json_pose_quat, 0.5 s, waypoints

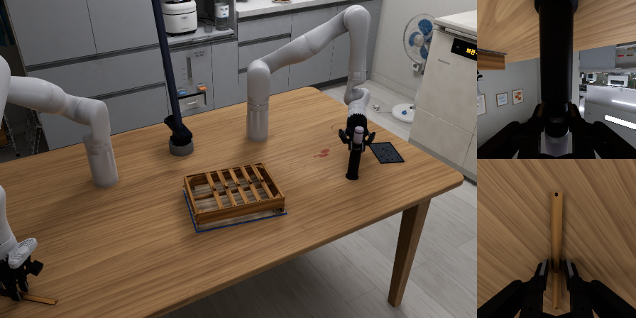R 488 -667 32, 0 0 -100, 76 -65 0, 26. L 491 487 133, 75 -63 -17, 64 76 0, 31. Camera 1466 -515 955, -74 39 -55, 48 88 -1
{"right": {"position": [0.488, -0.667, 0.032], "rotation": [0.002, -0.908, -0.418, 0.001], "gripper": 0.026}, "left": {"position": [0.491, 0.487, 0.133], "rotation": [0.605, 0.263, 0.719, -0.220], "gripper": 0.031}}

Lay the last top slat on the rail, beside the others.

{"right": {"gripper": 0.000}, "left": {"rotation": [0.605, 0.264, 0.719, -0.219], "gripper": 0.000}}
